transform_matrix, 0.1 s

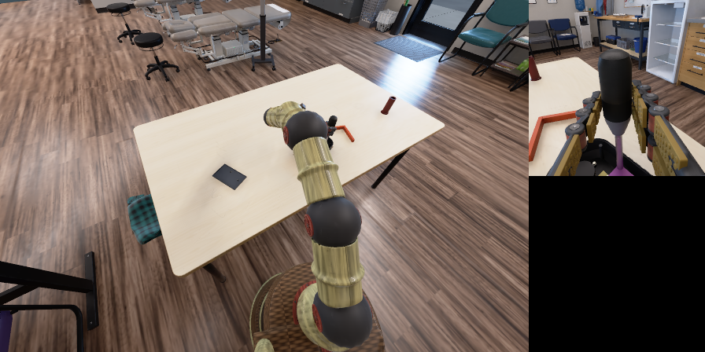R 726 -219 190, -16 -97 -18, -99 16 1, 36. Base. Camera 50 183 793, 58 -8 -81, -13 -99 0
matrix: -0.023 -0.987 -0.161 0.726 -0.183 0.163 -0.970 -0.219 0.983 0.007 -0.184 0.190; gripper: 0.036
base: 0.000 0.000 0.000

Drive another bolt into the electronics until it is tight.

matrix: -0.026 -0.987 -0.161 0.725 -0.216 0.162 -0.963 -0.224 0.976 0.010 -0.217 0.191; gripper: 0.000
